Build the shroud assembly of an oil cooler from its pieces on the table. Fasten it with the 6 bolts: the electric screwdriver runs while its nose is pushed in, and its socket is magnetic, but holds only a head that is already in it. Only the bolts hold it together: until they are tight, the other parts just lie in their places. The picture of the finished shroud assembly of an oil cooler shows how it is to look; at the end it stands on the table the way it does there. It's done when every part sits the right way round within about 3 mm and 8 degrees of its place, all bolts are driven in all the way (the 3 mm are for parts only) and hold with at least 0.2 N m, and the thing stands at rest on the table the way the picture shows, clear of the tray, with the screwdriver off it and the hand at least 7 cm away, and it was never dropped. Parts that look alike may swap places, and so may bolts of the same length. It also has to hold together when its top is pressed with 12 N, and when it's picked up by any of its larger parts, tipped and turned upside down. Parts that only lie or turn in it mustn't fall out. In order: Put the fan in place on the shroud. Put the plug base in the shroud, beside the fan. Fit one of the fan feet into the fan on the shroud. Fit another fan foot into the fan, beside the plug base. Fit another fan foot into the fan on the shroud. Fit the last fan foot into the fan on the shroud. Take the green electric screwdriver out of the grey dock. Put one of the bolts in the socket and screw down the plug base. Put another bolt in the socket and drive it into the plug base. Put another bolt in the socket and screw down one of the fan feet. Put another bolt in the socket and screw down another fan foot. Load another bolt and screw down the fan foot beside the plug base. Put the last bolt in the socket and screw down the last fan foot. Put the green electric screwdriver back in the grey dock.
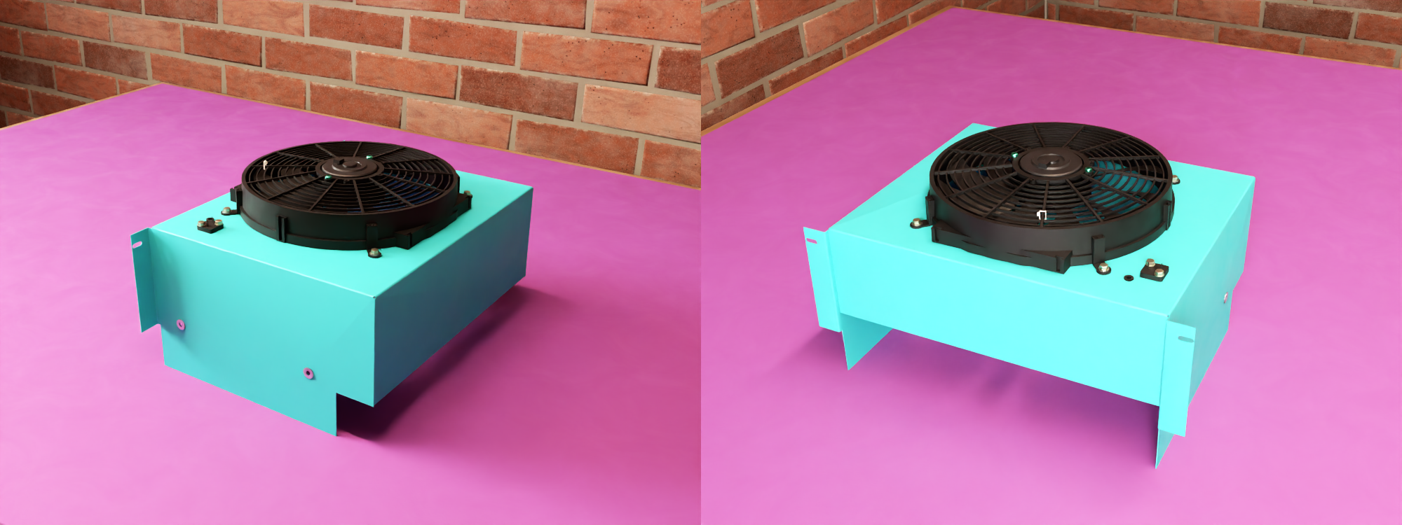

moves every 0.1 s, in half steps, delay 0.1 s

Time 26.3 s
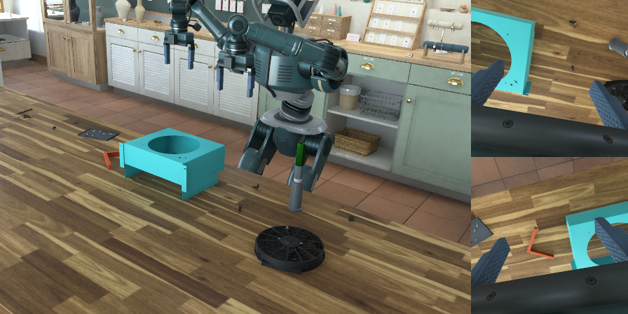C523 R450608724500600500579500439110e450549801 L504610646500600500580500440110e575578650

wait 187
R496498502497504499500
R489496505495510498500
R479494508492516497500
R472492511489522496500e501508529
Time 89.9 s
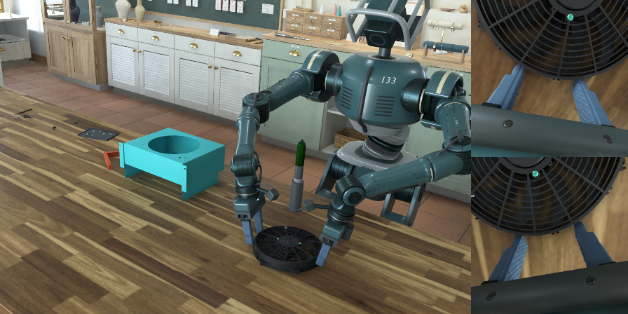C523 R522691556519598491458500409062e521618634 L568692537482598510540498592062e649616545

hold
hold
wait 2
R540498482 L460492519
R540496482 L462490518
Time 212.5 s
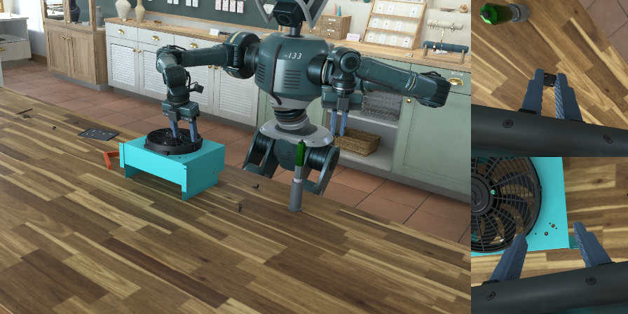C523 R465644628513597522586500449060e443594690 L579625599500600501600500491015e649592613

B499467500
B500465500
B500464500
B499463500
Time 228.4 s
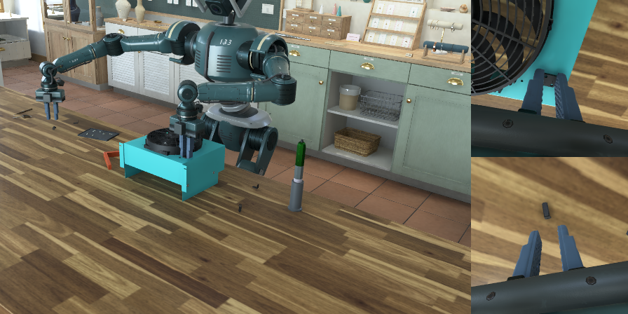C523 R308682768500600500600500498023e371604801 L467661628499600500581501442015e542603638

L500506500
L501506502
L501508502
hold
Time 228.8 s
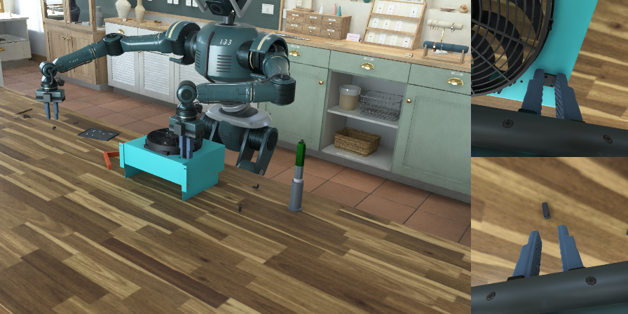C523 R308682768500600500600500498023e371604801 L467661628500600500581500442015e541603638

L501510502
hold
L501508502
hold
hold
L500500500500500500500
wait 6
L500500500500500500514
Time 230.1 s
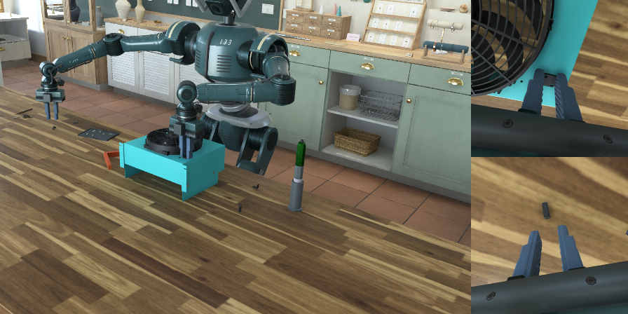C523 R308682768500600500600500498023e371604801 L467661628500600500581500442015e541603638

L500500500500500500509
hold
hold
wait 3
L497494499500500500504
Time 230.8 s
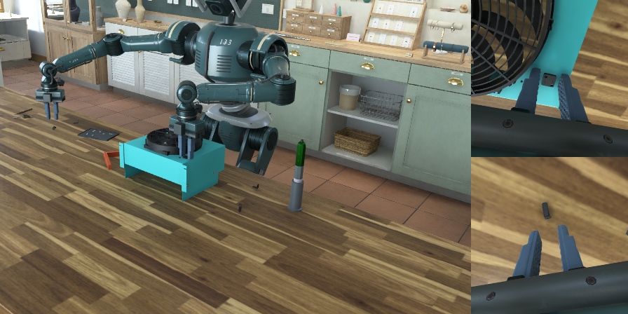C523 R308682768500600500600500498023e371604801 L467661628500600500581500442024e541603638

L496482497
L495468494
L493456490
L493456490
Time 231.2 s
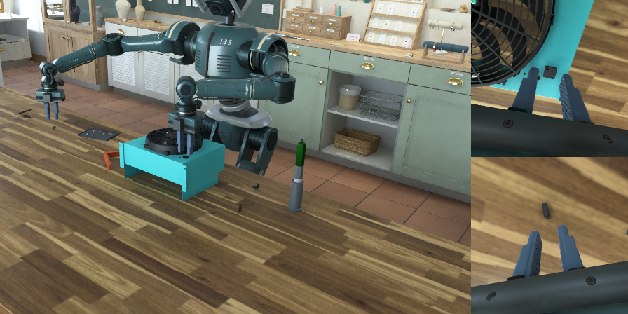C523 R308682768500600500600500498023e371604801 L466656627500600500581500442028e540601637

L494466492
L496480493
hold
L500498500
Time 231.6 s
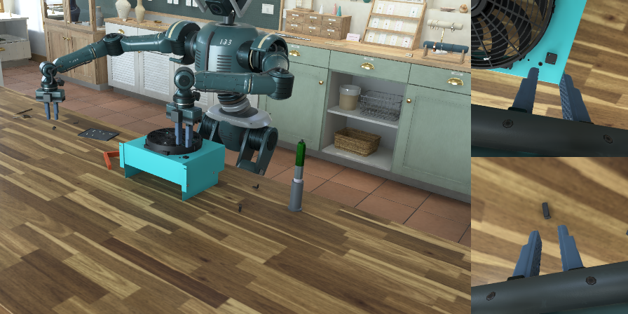C523 R308682768500600500600500498023e371604801 L465650625500600500581500442028e539598637

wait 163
R499502503500500500497
R498512510
R496524515500502500496
R495534513
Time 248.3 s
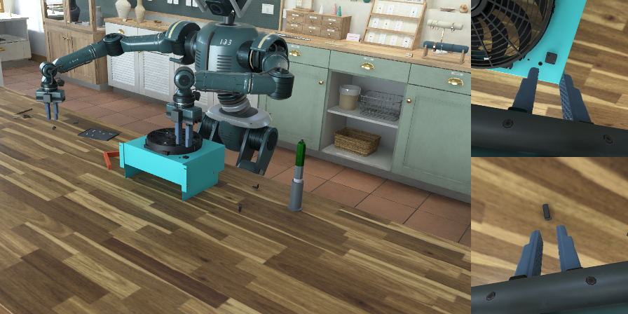C523 R308683769500600500600500498020e371604801 L465650625500600500581500442028e539598637

R497536508500502500500
R502534504
R503528501
R500516500
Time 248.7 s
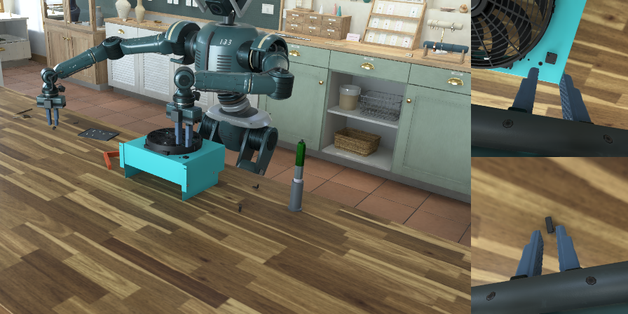C523 R308691771500600500600500496018e371607799 L465650625500600500581500442028e539598637

hold
hold
R501500502500500500493
hold
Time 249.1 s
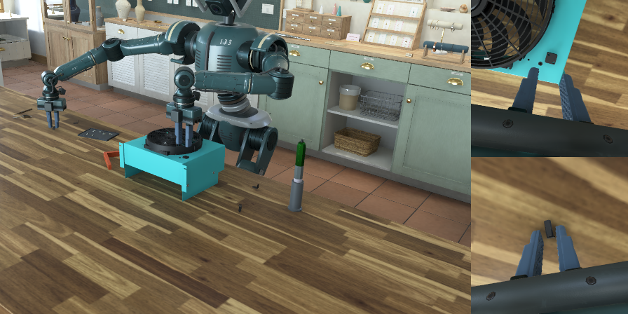C523 R308693771500600500600500496018e371609798 L465650625500600500581500442028e539598637

hold
R500500500500500500504
hold
hold
R500500500500500500496
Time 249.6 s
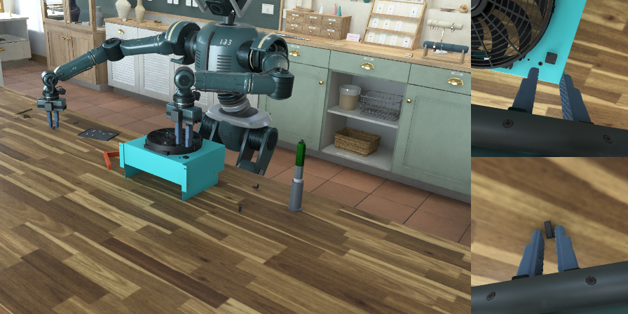C523 R308693771499600500600501496012e371609798 L465650625500600500581500442028e539598637

hold
hold
R500500500500500500497
hold
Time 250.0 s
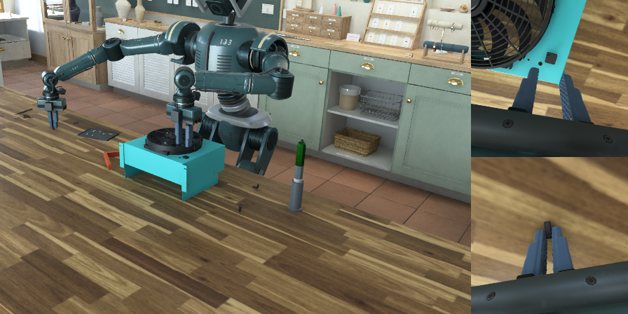C523 R308693771500600500600500496009e371608798 L465649625500600500581500442028e539598637

hold
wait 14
R500492500 L495498504503492501500
R500474500 L486492513505476502500
R510456493495488498500 L475486526508456503503
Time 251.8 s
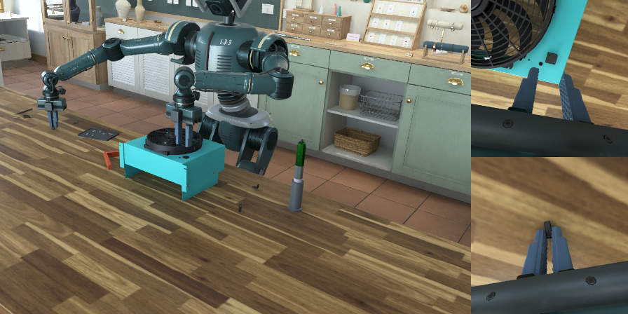C523 R308692771500600500600500496008e371608799 L465649626500600501583500444028e539598637

R528444480487464495500 L463480538512436501500
R544448467479444494500 L457480548514422502496
R554460460471432496500 L451480551516418501500
R559470458468428498500 L451486551519418497496
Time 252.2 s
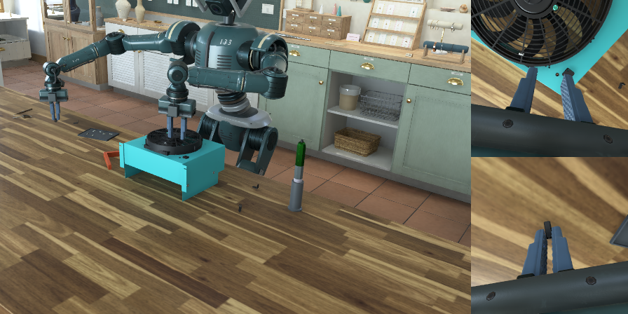C523 R313681767503600491598499521008e372603808 L457645634497600508599504486030e533598637

R559474458468428502500 L453488550520416495500
R559472458465430506500 L452490548521416492500
R560472459464430509500 L452490548522418491500
R559472460464432513500 L450490549523420489500
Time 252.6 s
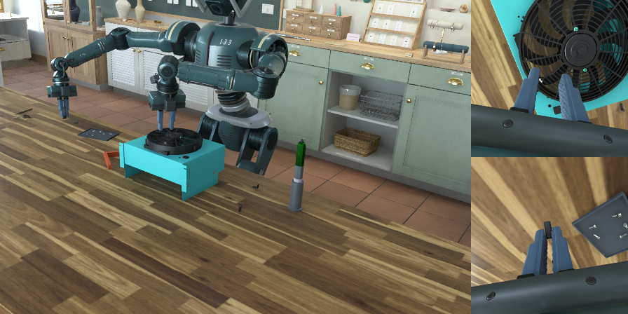C523 R327675758511595471573512568008e376599817 L446642644493598519588498547026e525599638

R558472459461434517500 L450490549522420487500
R559472458460434518500 L453492550523420484503e466494508
R558472459458436523500 L454490551526420481500
R557470461457440526500 L454488551525420479500
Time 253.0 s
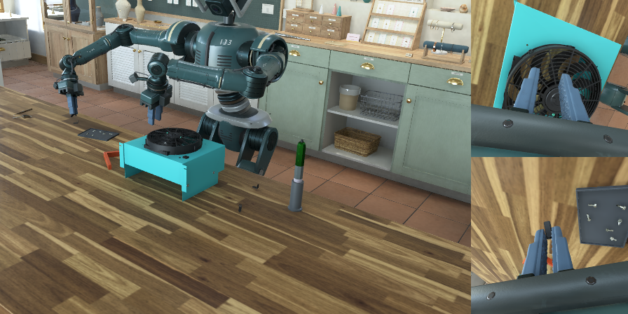C523 R339669750520586453528541587008e380597823 L435640655488595530544478587027e517599640

R557468461456442528500 L455488553527422478496
R557470461453444532500 L457490552528424475495
R558472463453446536500 L456490551529424473500
R558470463452450539500 L453488550528426471500
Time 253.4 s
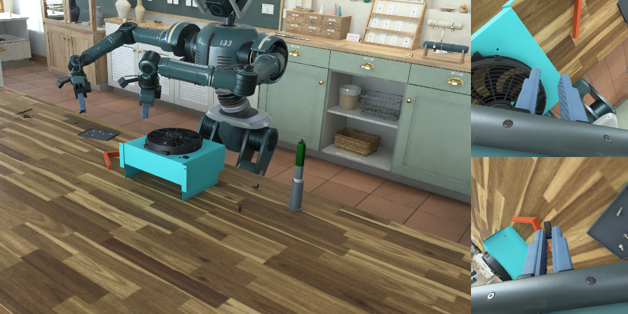C523 R352662741527572437480569570008e383594828 L425638667484590541484457589024e509598643

R557468461450452540500 L453488550530426470500
R557468461450456542500 L453490550533428466500
R555468462449460545500 L452490548534430465500
R553468463448462548500 L452488548533430464503
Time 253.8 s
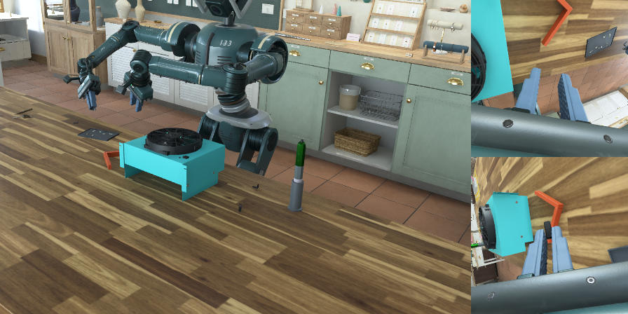C523 R362657733532558425443575533008e385593830 L416636676480585549436451559024e501598646

R553468463449466550500 L454486547533432462500
R556466464447470550500 L455486549533434459495
R558468463445472551500 L455488549536436456500
R556472459446478553500 L454496551533442459500
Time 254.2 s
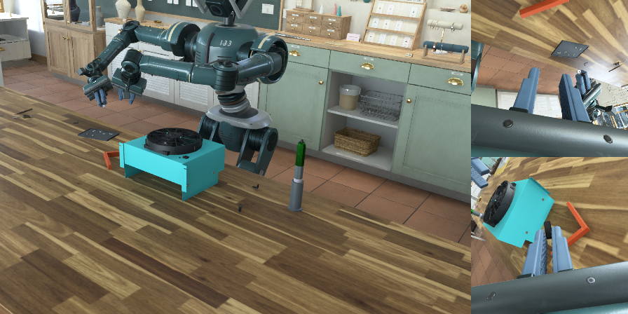C523 R376649724537536414414548483008e385594831 L405633688475577559405470499023e493598651

R555476453449482550500 L454518560526454467500
R549482454461488539500 L460534560518470478500
R533496457481494520500 L474534546509486491500
R516504470 L487526529
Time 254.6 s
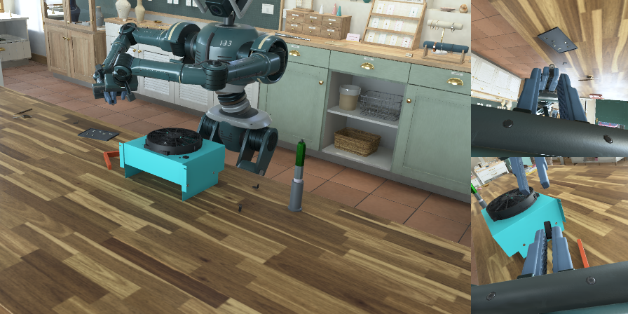C523 R386644715539519410408509462008e382596827 L396635699473571565407497464022e485600658

R506504486498500501500 L497514512500500500500
hold
R500500500 L500500500
hold
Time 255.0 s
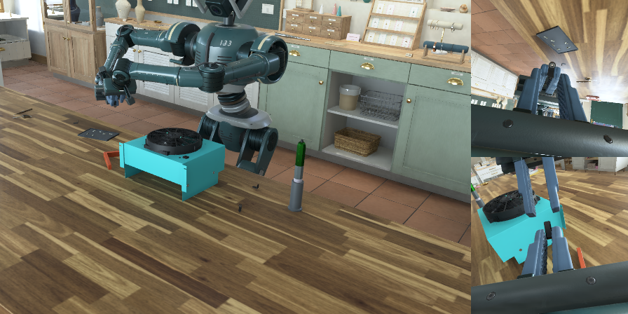C523 R389644709540516410408502460008e380598824 L393639704472570565408500461022e483601660

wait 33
L500500500500500500496
L497504504498498501500
L491512509496498500500
L488516512
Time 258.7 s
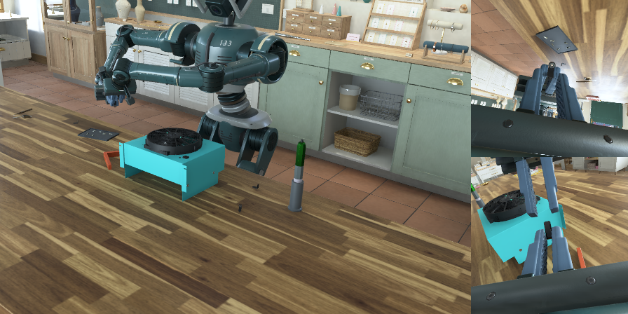C523 R389644709540516410408502460008e380598824 L393640705472571565408500460018e483601660

L491518513
L495514509500498500500
L497504504
hold
